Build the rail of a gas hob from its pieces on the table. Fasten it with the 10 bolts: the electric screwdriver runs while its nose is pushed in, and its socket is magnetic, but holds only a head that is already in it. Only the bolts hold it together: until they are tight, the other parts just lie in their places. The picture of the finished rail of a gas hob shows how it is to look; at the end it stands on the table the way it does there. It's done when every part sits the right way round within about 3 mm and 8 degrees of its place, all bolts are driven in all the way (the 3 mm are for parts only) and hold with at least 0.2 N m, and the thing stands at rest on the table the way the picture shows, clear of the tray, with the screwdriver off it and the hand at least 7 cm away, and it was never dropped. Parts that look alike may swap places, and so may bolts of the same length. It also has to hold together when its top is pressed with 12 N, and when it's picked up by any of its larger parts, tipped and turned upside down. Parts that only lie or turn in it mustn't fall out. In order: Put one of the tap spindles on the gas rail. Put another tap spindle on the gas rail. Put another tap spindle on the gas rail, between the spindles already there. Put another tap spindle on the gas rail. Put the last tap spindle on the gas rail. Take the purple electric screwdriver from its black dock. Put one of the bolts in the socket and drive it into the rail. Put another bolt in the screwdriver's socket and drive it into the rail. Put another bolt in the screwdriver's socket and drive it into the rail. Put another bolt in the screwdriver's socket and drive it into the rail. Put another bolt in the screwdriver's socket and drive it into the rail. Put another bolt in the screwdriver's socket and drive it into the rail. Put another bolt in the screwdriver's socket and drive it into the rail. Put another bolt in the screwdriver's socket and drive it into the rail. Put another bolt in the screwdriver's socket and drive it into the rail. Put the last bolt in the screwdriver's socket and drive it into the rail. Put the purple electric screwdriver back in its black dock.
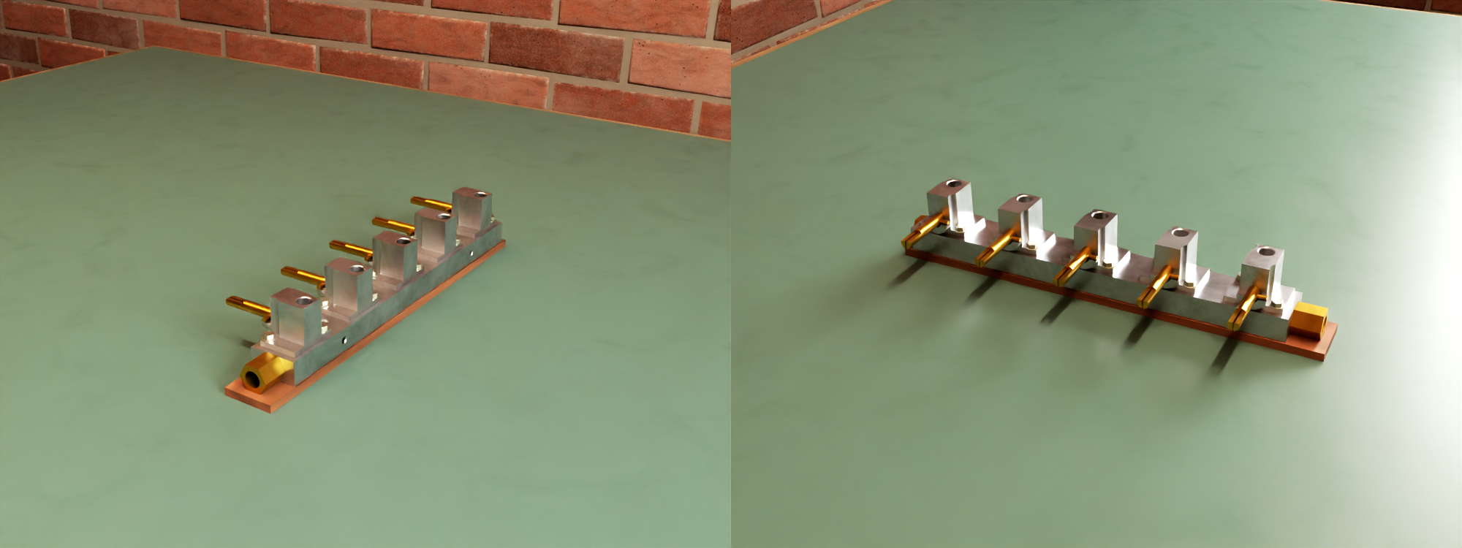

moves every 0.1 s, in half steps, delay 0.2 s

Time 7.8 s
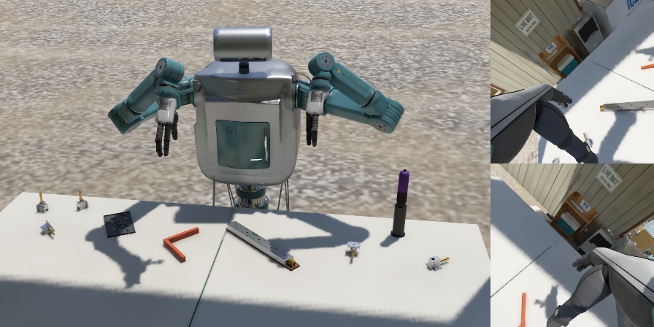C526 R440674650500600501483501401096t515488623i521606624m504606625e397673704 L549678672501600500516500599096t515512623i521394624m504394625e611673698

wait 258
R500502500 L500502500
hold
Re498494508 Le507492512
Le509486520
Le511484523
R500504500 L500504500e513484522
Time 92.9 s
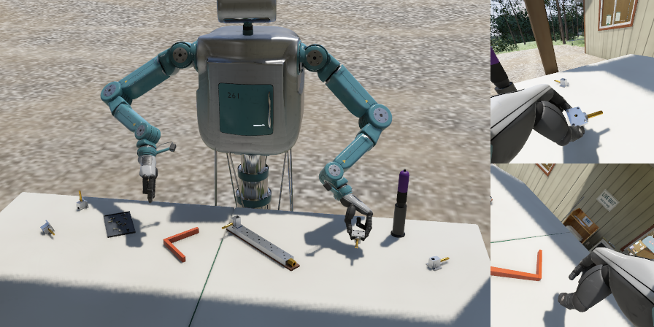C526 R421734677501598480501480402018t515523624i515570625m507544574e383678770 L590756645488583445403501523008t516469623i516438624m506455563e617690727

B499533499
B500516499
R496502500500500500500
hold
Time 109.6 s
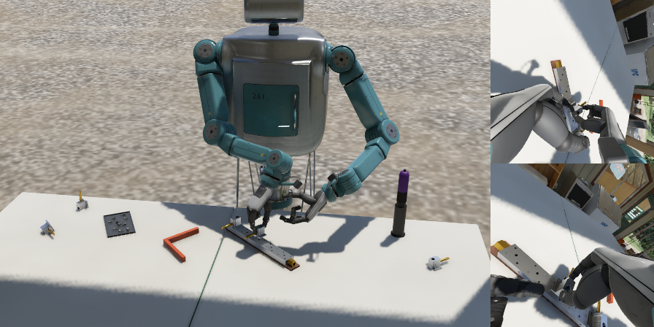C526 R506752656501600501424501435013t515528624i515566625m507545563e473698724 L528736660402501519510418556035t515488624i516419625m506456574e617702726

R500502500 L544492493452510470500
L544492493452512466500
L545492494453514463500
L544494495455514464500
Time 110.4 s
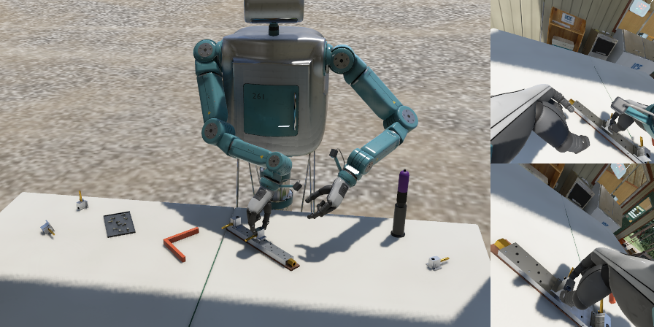C526 R506753656501600501424502434013t515528624i515566625m507545563e472697723 L549736657421560514499475597035t515488624i516419625m506456574e632691729

L541494499465516453500
L539494500467518452500
L540496497468518449500
L538500498471518450500
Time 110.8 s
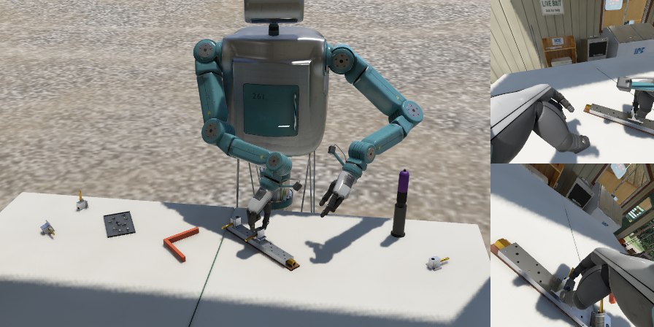C526 R506753656501600501424502434013t515528624i515566625m507545563e472697723 L559735655446584502507502600035t515488624i516419625m506456574e637687731

L536500498475516454500
Rt502512497 L530498499481512460500
L522498498487510470500
L513498499492506482500
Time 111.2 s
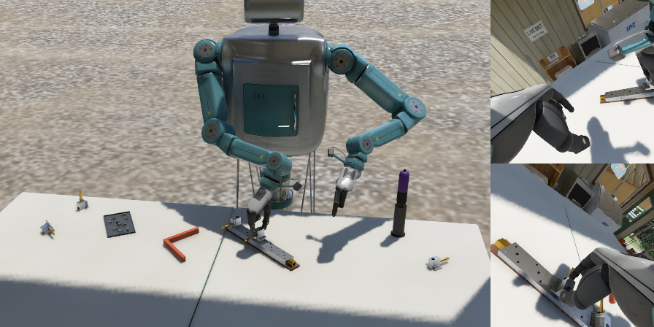C526 R506753656501600501424502434013t515528624i515566625m507545563e472697723 L568735654479597487524518595035t515488624i516419625m506456574e639684732

Rt501512497 L506500499495502491500
hold
hold
hold
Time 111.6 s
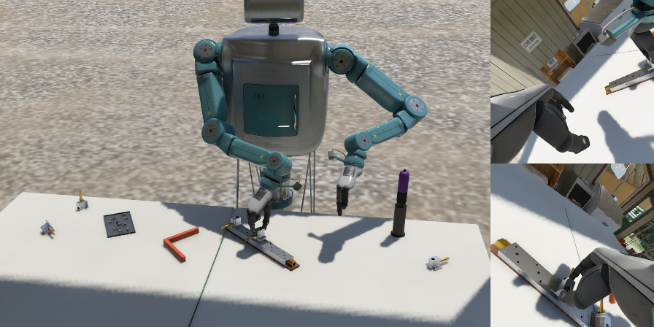C526 R506753656501600501424502434013t516528624i515566625m507545563e472697723 L572734653494598480531521593035t515488624i516419625m506456574e640684732

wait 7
Rt500512497
hold
hold
hold
hold
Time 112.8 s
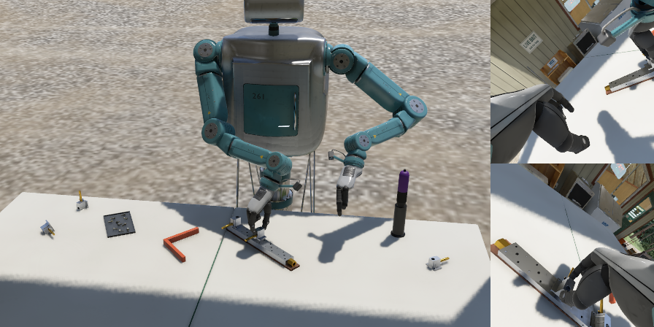C526 R506753656501600501424502434013t515528624i515566625m507545563e472697723 L572734653494598480531521593035t515488624i516419625m506456574e640684732

hold
Rt501512497
R502502499501500502500
R502504499503502505500e509488488
R502506499503502505500
hold
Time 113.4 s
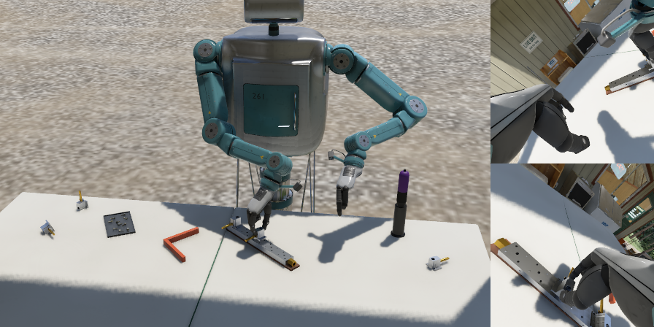C526 R506754656500600502424501435013t515528624i515566625m507545563e472697723 L572734653494598480531521593035t515488624i516419625m506456574e640684732

R500504500e496494493
R500504500
R498504501e493494492
R499506503
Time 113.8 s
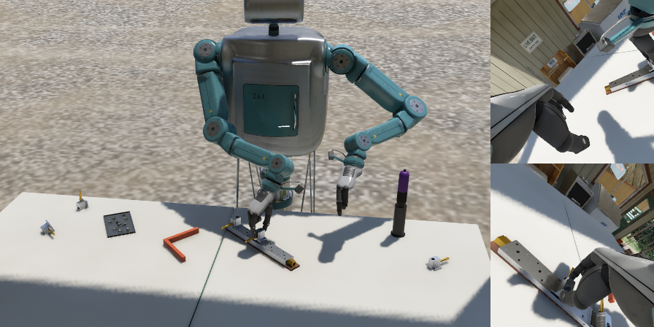C526 R506755655498600503424500435013t515528624i515566625m507545563e473695721 L572734653494598480531521593035t515488624i516419625m506456574e640684732

R498504501e496494493
R500504500
R500504500e498492492
R501504502
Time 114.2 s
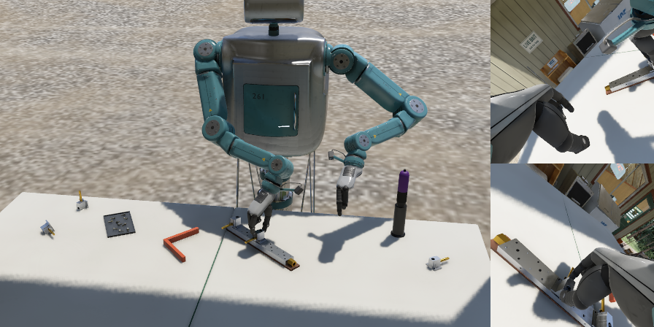C526 R506756656498600503424500435013t515528624i515566625m507545563e472694720 L572734653494598480531521593035t515488624i516419625m506456574e640684732

R501506502
R501508502e499494494
R500500500t501506499i501494499e500500500
Rt500499500i500499500
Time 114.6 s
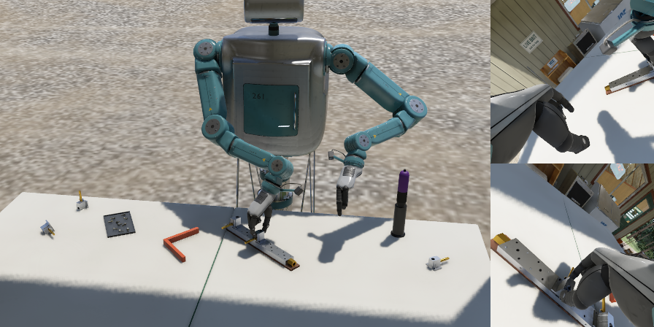C526 R506756656498600502424500435012t515528624i515567625m507545563e472693719 L572734653494598480531521593035t515488624i516419625m506456574e640684732

Rt500498500i500502500
Rt500496500i500504500
Rt500495500i500505500m500500501
Rt500494500i500505500
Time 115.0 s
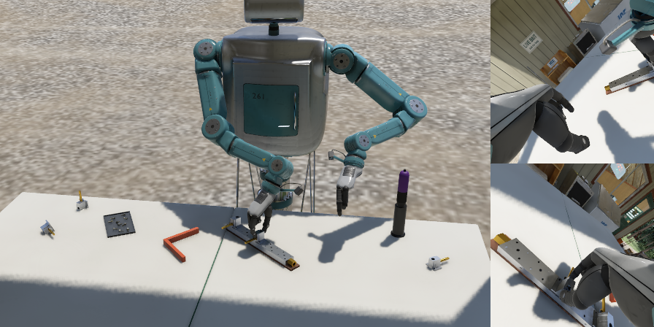C526 R506756656499600503424501435013t515528624i515566625m507545563e472692719 L572734653494598480531521593035t515488624i516419625m506456574e640684732

Rt500494500i500508500m500499505
Ri500508500m500500506
R500496500i500503501m500500506
R500486500m500500506
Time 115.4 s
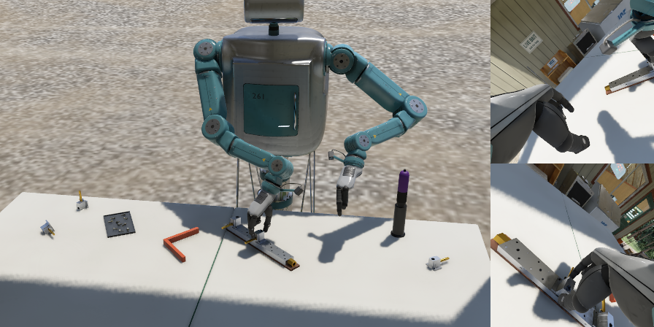C526 R506756656499600503424501435023t515521624i515574625m507544566e472693719 L572734653494598480531521593035t515488624i516419625m506456574e640684732

R498476501i500498500m500499505e484492489
R492468507e470488485
R488470512i500499500e467488487
R492482510t500499500
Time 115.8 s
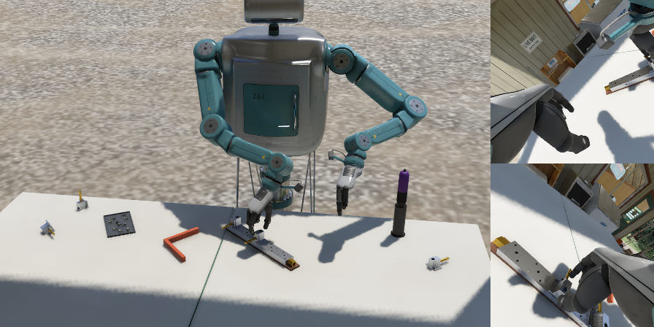C526 R506753656499600503424501435024t515520624i515575625m507544573e470692718 L572735653494598480531521593035t515488624i516419625m506456574e640684732

R498496504
hold
hold
hold
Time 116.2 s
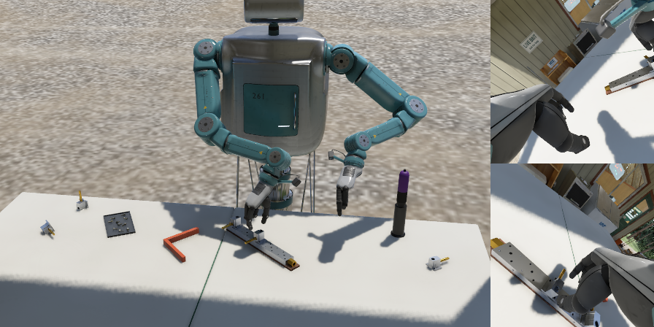C526 R505750658499600503424501435025t515519624i515574625m507544574e466690716 L572734653494598480531521593035t515488624i516419625m506456574e640684732

hold
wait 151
R498496501 L503502498501496502500t500499500
R494490501500496500500e484494493 L511506496502488503500
R480484505499490498500 L524512490507474508500t500497500i500503500
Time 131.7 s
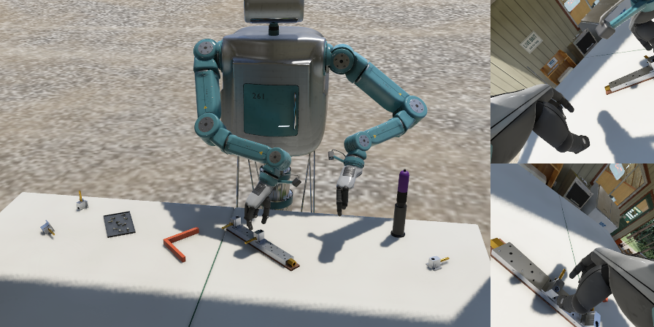C526 R505749658499600503424501435025t515519624i515574625m507544574e466690716 L572734653493598480531521593035t515488624i516419625m506456574e640684732

R459480510499484498500 L540518486510458513500t500493500i500507500m500500499
R437480516497476499500 L551524484509446516500t500489499i500511499m500500497
R423482520497470499500e386492519 L556526485507440517500t501488499i501512499
R415486522496468498500 L556526485506438518500t500503500i500497500m500500502
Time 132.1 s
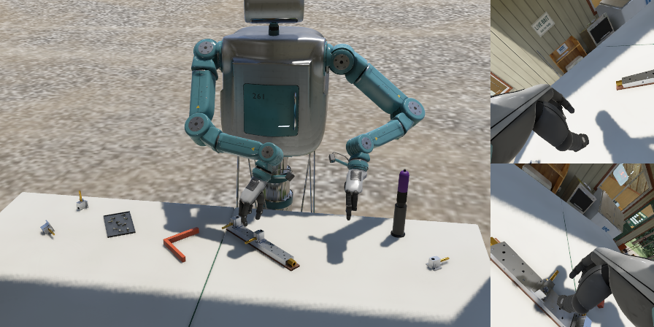C526 R498746659499600502430500428025t515519624i515574626m507544574e457690716 L579738651490598483507517598029t515483624i516423625m506456573e638686734

R412486524495468499500 L556526485501438518500i499493501
R410486525494466501500 L557526487497438515500t499506501i499493501
R410484525494464501500e386460551 L558526489495438515500e466536518
R412482524492464502500 L558526489492438514500t500499500i500501500
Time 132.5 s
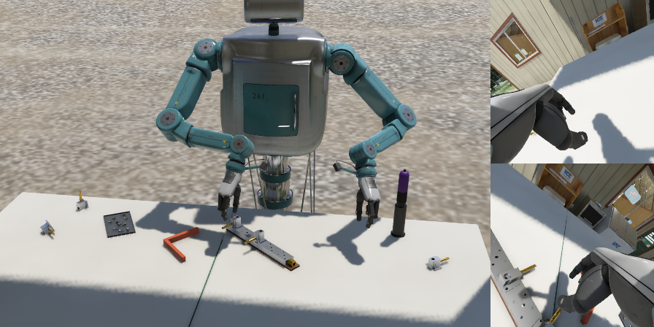C526 R480742664500600497449497414025t515519624i515574626m507544574e432688723 L591743648485597481460512591027t515482624i515424625m506456574e633694738

R417482521492466502500 L556526488489440513500
R420482522490468503500 L553526487487442513500t500497500
R416482524490468503500 L550526487484442512500t500493499i500505499m500500498
R416484524490470503500 L550524487480442509500t501489499i501508499m500500497e448530498
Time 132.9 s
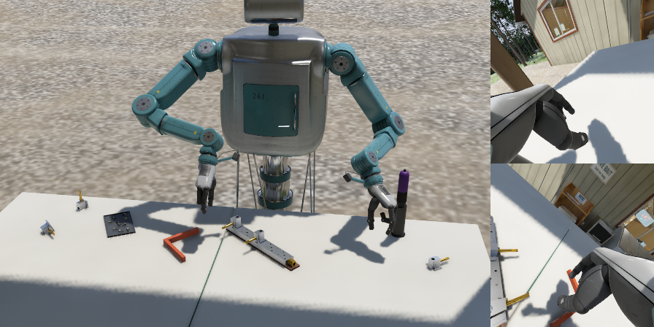C526 R462738669499600491474491404025t515519624i515574626m507544574e410679735 L603749645486594468423510564027t515482624i515424625m506456575e625702742

R419488520488472503500 L553524487477442509500t501487498i501511499m500500497
R436494517490476503500 L554526489475442508500t500504501i500498501m500500501
R454494513494484501500 L549528489471442506500
R475496508496492500500 L548528488468444505500
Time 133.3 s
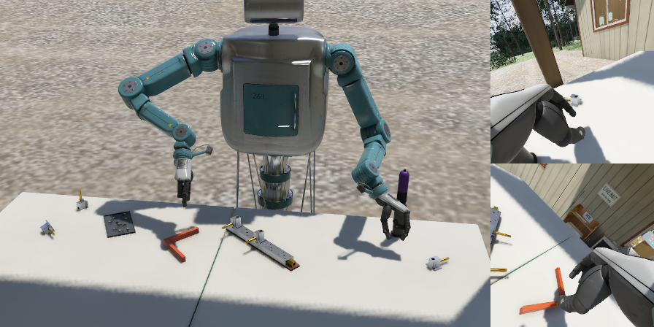C526 R444735673499598482496482402025t515519624i515574626m507544574e395668752 L615754641496587451403509524011t516471623i516433624m506456572e614708742

R489498502 L547530486467446503500e451508464
L547530486465448500500
L545528485464450498500
L534524487469460499500
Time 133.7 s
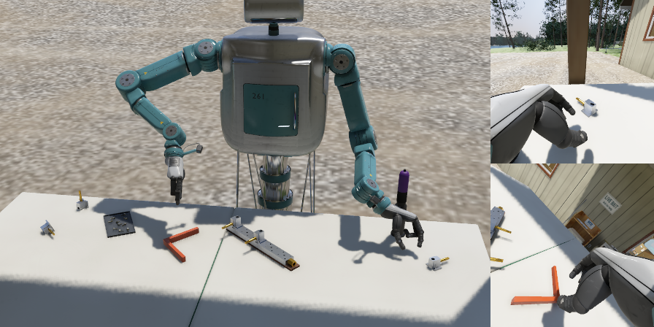C526 R440734674500598480501480402025t515519624i515574626m507544574e392664758 L628761638520571433403505476023t515480625i515426625m506456574e600712735

L524514490477472500500
L518508494486484499500
L508502498495492499500
L502500499
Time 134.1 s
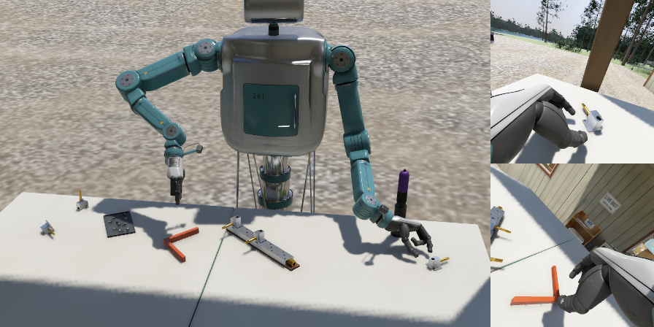C526 R440734674500598480501480402025t515519624i515574626m507544574e392664758 L635764636536559428411499455024t515480625i515426625m506456574e595710727

hold
hold
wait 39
L504494491500502500500
L508486482
